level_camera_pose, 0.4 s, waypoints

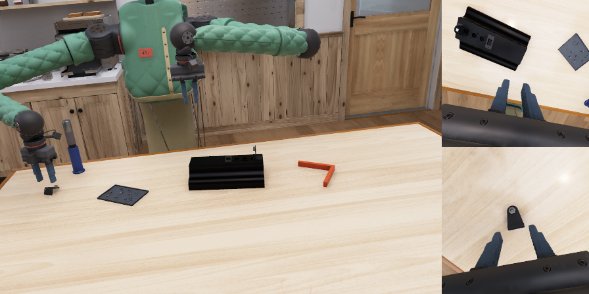R -665 574 1165, 1 100 0, 95 -1 -31, 48. L -129 344 1224, 0 100 0, -99 0 -12, 23. Base. Camera 635, -3 39 92, 100 8 0
R334644541501600500595499469048 L468586556500600500401500488023 B500500500

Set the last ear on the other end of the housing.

R334653541500600499595500469048
